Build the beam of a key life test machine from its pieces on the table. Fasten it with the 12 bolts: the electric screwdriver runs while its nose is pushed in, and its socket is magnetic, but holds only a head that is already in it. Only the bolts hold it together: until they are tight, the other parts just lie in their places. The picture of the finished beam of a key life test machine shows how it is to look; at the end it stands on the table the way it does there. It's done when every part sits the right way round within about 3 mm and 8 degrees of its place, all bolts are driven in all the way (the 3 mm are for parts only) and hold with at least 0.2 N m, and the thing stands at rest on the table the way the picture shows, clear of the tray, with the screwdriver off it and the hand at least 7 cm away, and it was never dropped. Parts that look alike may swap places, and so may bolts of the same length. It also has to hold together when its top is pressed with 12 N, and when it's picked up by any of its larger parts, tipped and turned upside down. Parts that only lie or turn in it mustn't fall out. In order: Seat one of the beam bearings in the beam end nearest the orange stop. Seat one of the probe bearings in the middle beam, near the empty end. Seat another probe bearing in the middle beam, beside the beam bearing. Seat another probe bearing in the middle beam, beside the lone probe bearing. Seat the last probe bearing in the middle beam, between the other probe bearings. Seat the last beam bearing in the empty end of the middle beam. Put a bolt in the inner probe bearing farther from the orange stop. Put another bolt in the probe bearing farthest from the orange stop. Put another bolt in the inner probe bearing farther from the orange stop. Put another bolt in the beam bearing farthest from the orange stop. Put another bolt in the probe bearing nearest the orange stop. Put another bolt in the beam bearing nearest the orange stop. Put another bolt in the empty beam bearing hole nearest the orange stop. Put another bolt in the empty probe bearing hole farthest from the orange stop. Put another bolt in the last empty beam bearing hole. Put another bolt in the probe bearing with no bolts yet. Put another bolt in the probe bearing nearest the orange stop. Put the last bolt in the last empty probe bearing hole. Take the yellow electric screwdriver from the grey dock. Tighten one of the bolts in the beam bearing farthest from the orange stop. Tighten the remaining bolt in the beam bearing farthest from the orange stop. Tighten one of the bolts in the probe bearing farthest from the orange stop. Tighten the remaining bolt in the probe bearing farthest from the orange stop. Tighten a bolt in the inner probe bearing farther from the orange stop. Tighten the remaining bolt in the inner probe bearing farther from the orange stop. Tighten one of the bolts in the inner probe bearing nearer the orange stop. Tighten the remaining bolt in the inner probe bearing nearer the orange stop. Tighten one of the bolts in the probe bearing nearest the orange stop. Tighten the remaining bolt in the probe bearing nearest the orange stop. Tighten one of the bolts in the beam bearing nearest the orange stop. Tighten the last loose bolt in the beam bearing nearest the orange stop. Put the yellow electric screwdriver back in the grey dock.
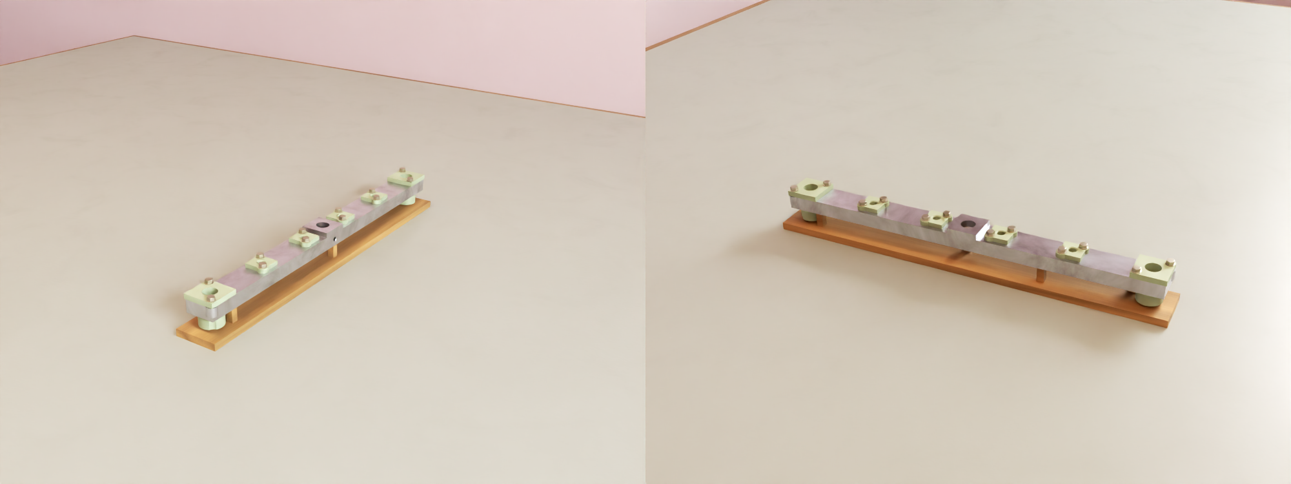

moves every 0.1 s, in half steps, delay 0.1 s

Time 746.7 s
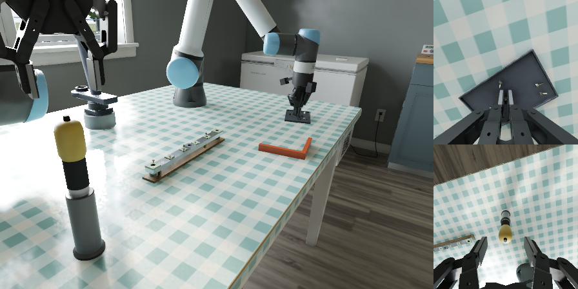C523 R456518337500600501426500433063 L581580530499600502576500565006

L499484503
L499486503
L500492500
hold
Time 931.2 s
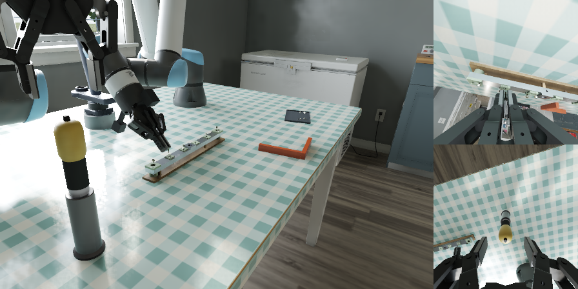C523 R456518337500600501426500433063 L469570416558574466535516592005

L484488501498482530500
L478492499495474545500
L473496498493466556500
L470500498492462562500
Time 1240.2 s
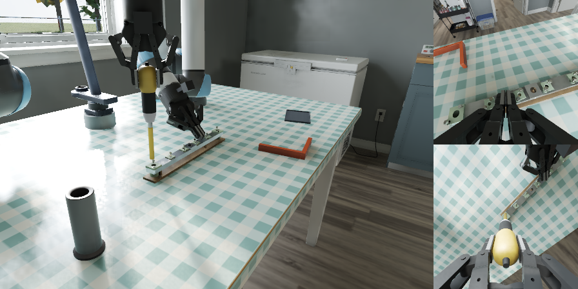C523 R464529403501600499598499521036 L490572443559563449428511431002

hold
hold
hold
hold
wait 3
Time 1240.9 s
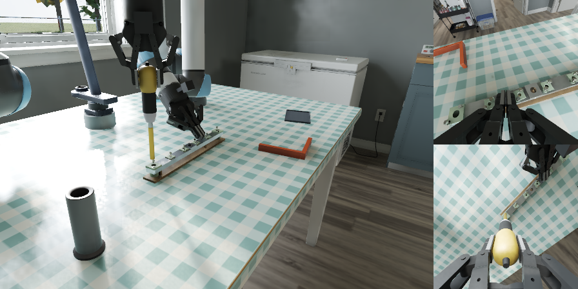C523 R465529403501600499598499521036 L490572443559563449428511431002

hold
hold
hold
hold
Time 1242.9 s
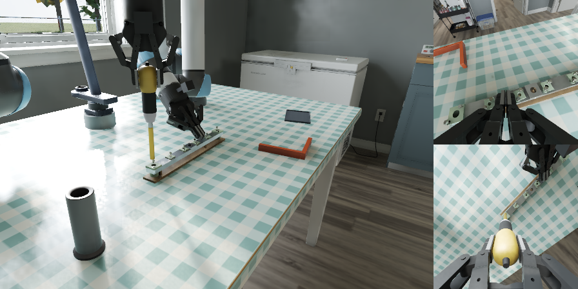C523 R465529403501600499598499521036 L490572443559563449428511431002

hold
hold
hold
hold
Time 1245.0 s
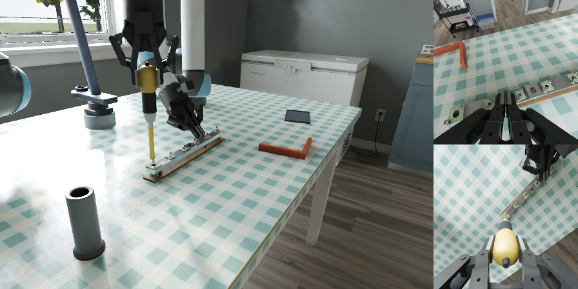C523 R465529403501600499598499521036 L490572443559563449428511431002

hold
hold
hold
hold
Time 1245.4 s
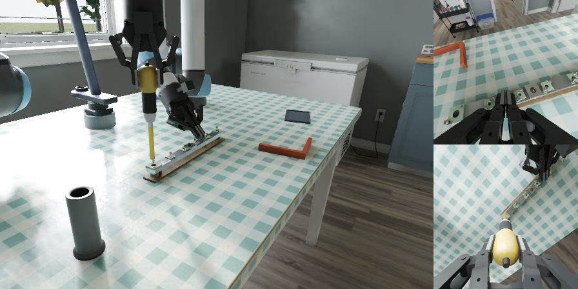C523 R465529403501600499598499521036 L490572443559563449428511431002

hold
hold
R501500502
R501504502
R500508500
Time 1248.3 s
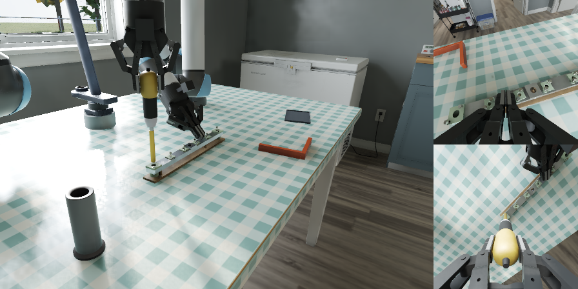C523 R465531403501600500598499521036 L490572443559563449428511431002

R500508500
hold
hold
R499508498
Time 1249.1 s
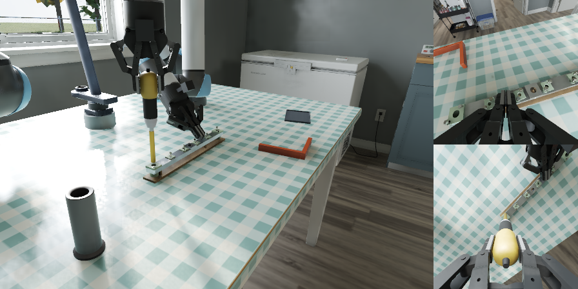C523 R465532403501600500598500521036 L490572443559563449428511431002

hold
R498508501
hold
hold
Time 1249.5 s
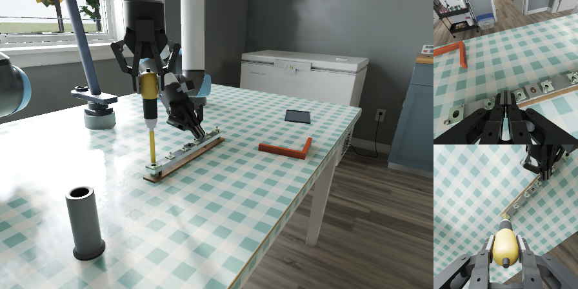C523 R465532403501600500598499521036 L490572443559563449428511431002

R499508498
hold
hold
R500508500
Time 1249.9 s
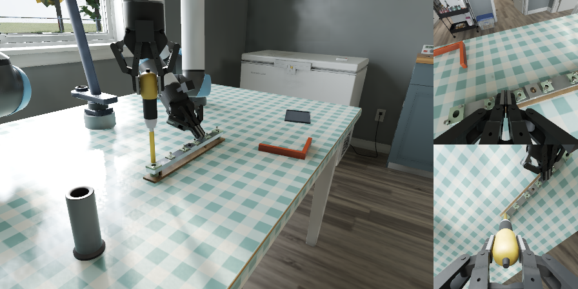C523 R465532403501600500598499522036 L490572443559563449428511431002

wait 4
R500510500
hold
hold
R497508499
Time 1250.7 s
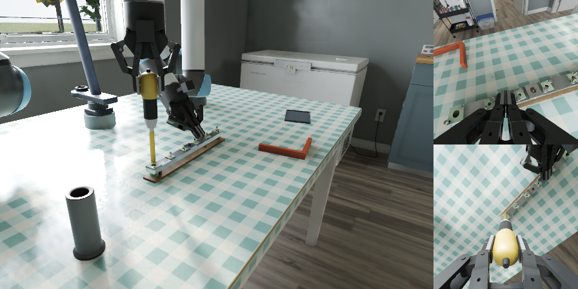C523 R465532403500600500598500521036 L490572443559563449428511431002

hold
hold
R500508500
hold
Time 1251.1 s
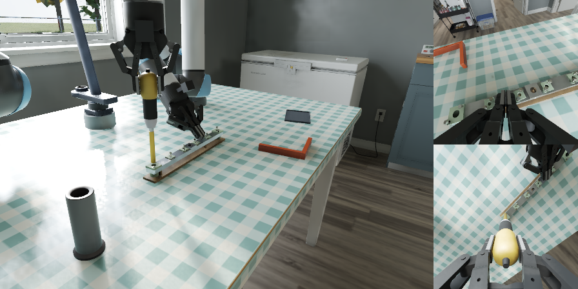C523 R465532403501600500598499521036 L490572443559563449428511431002

hold
hold
R500510500
hold
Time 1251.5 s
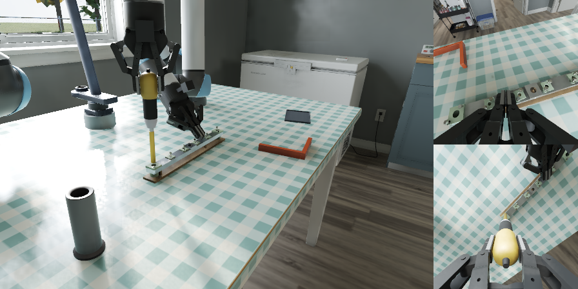C523 R465532403501600500598499521036 L490572443559563449428511431002

hold
hold
hold
hold
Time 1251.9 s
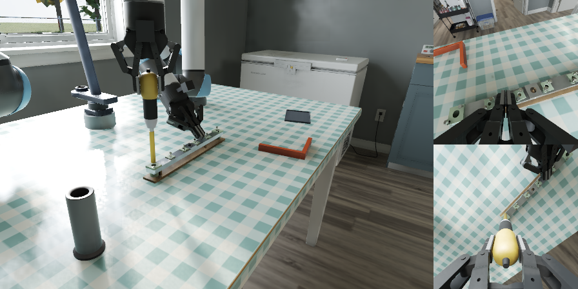C523 R465532403501600500598500521036 L490572443559563449428511431002

hold
hold
hold
hold
hold
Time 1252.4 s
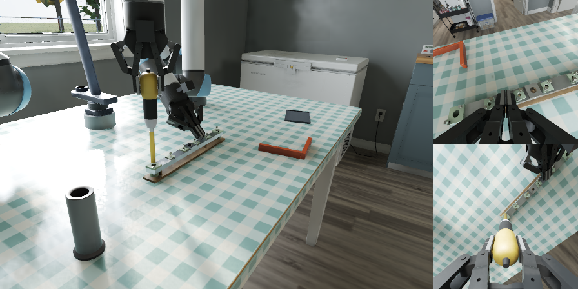C523 R465532403501600500598500521036 L490572443559563449428511431002

hold
hold
hold
hold
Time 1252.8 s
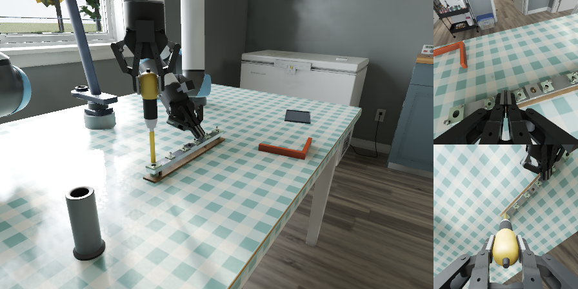C523 R465532403501600500598500521036 L490572443559563449428511431002

hold
hold
hold
hold
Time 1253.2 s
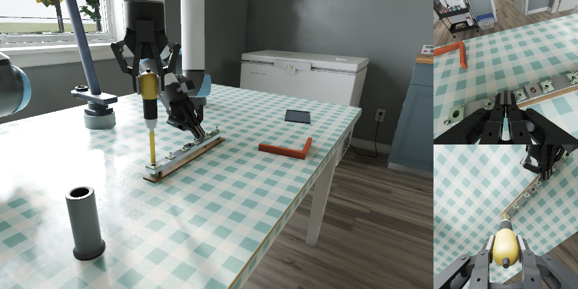C523 R465532403501600500598500521036 L490572443559563449428511431002

hold
hold
hold
hold
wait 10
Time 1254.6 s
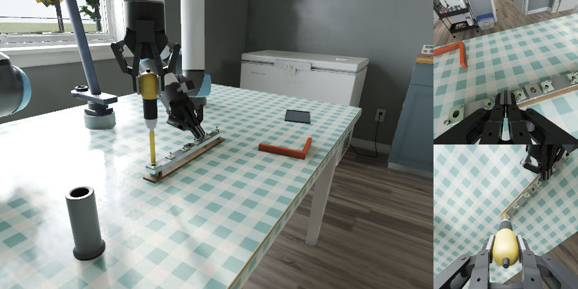C523 R465532403501600500598500521036 L490572443559563449428511431002

hold
hold
hold
hold
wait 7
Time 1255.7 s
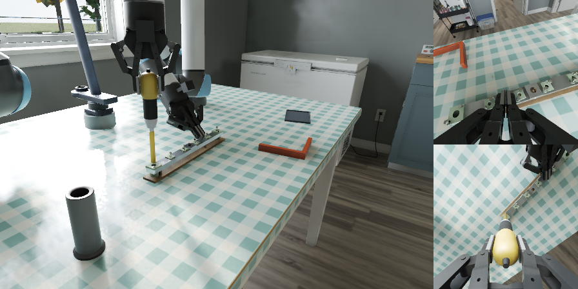C523 R465532403501600500598500521036 L490572443559563449428511431002

hold
hold
hold
hold
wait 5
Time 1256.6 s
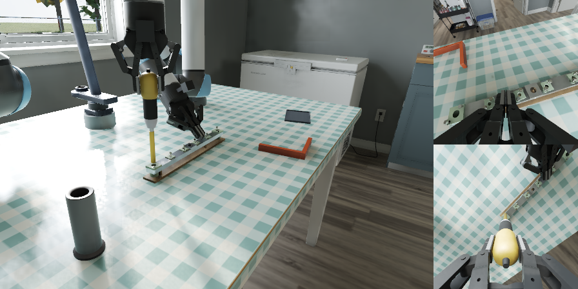C523 R465532403501600500598500521036 L490572443559563449428511431002

hold
hold
hold
hold
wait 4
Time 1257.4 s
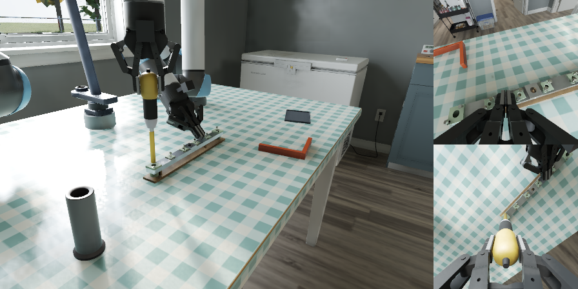C523 R465532403501600500598500521036 L490572443559563449428511431002

hold
hold
hold
hold
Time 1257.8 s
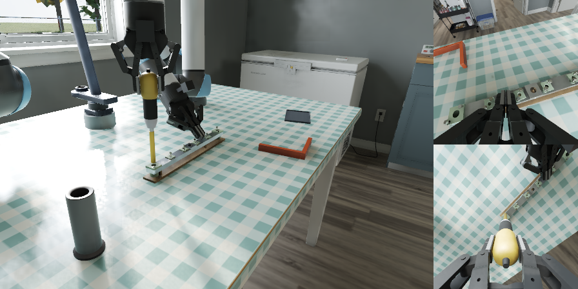C523 R465532403501600500598500521036 L490572443559563449428511431002

hold
hold
hold
hold
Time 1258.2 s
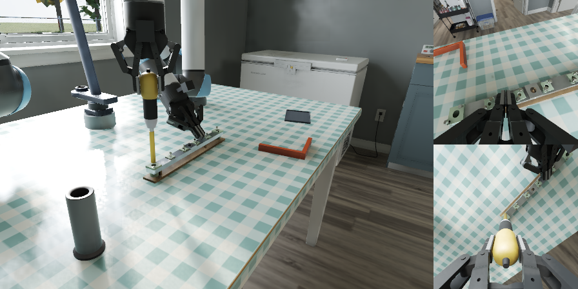C523 R465532403501600500598500521036 L490572443559563449428511431002

hold
hold
hold
hold
hold
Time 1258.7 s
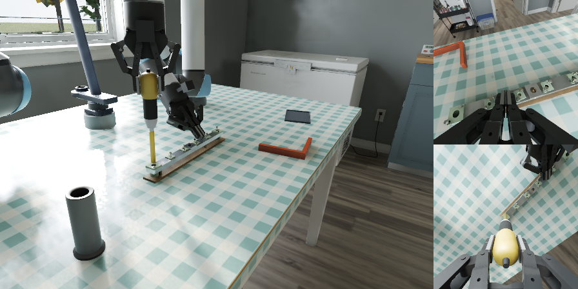C523 R465532403501600500598500521036 L490572443559563449428511431002

hold
hold
hold
hold
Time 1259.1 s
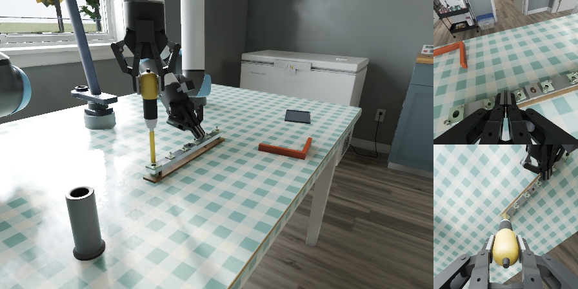C523 R465532403501600500598500521036 L490572443559563449428511431002

hold
hold
hold
R497508499
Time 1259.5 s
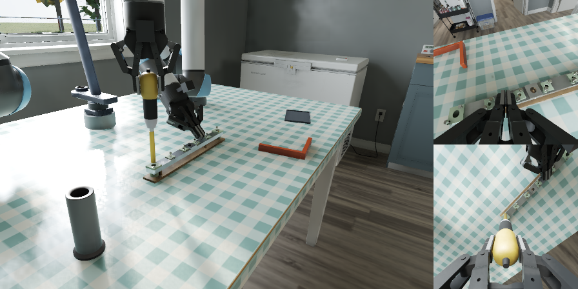C523 R465532403501600500598500521036 L490572443559563449428511431002

R497506499
R497502499
R499494498
R500488500
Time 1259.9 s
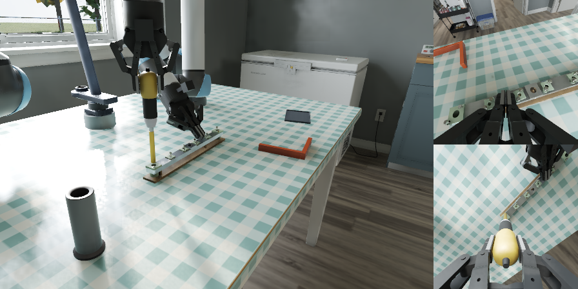C523 R465531403501600500598499521036 L490572443559563449428511431002

R505482504
R513472513
R528480525
R536492532
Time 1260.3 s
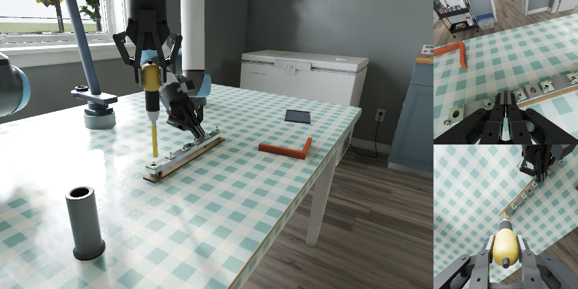C523 R467527405501600499598499521036 L490572443559563449428511431002

R534502528
R526504519
R513506509
R504506502502500499500
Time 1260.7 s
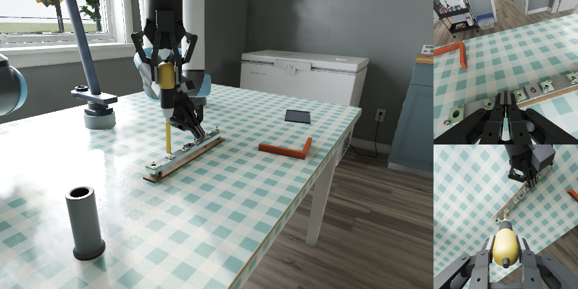C523 R473528410501600499598500521036 L490572443559563449428511431002

R500502500
hold
hold
hold
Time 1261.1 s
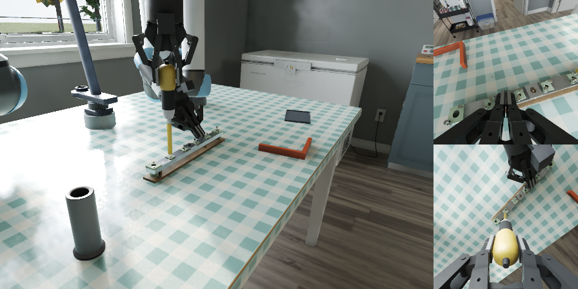C523 R474529410501600500598499521036 L490572443559563449428511431002

hold
hold
hold
hold
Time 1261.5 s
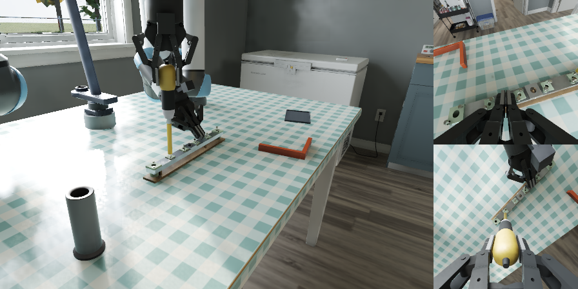C523 R474529410501600500598499521036 L490572443559563449428511431002

hold
hold
hold
hold
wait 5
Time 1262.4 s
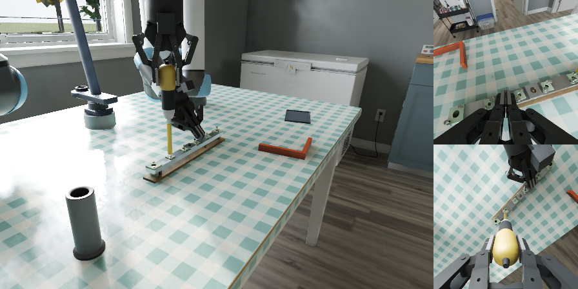C523 R474529410501600500598499521036 L490572443559563449428511431002

hold
hold
hold
hold
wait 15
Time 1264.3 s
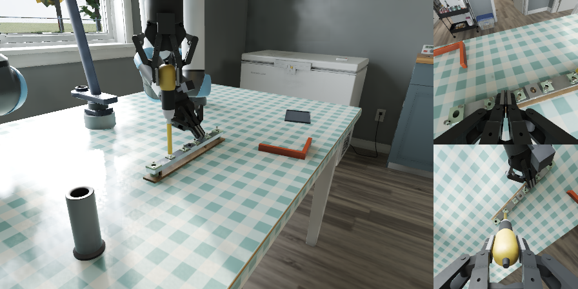C523 R474529410501600500598499521036 L490572443559563449428511431002

hold
hold
hold
hold
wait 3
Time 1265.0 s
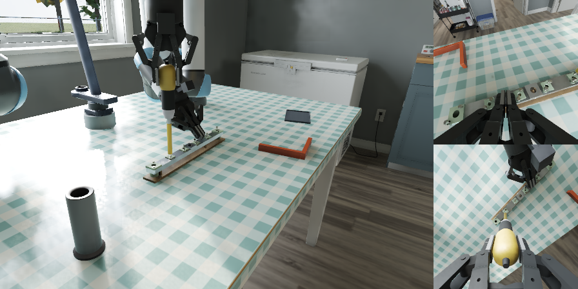C523 R474529410501600500598499521036 L490572443559563449428511431002

hold
hold
hold
hold
hold
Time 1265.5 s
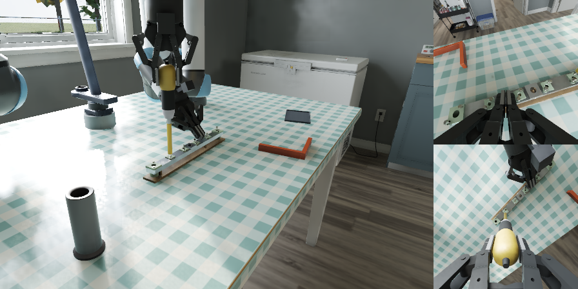C523 R474529410501600500598499521036 L490572443559563449428511431002

hold
hold
hold
hold
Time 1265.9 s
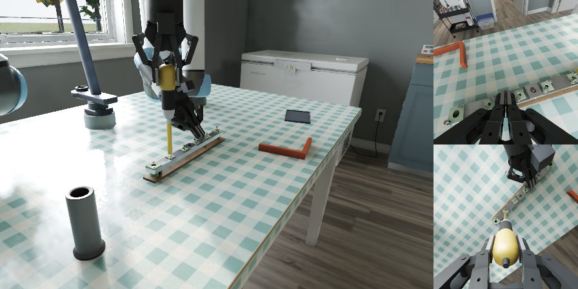C523 R474529410501600500598499521036 L490572443559563449428511431002

hold
hold
hold
hold
hold
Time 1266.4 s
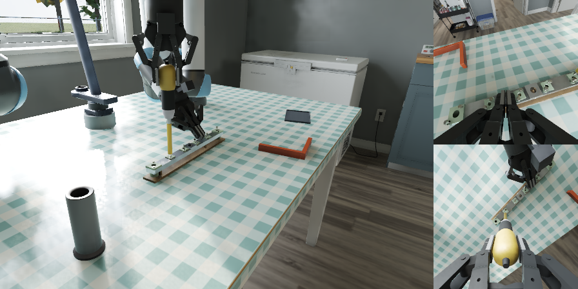C523 R474529410501600500598499521036 L490572443559563449428511431002

hold
hold
hold
hold
